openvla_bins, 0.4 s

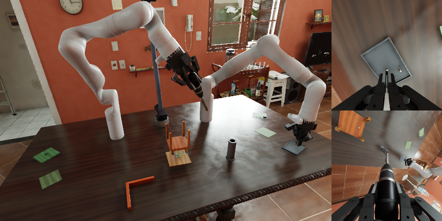R 114 -116 714, 63 69 36, 63 -72 28, 36. L 738 173 990, 5 90 43, -2 -43 90, 2. Camera 665, -5 -90 -43

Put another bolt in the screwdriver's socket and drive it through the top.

128 128 128 128 128 128 0 87 97 110 116 109 136 0
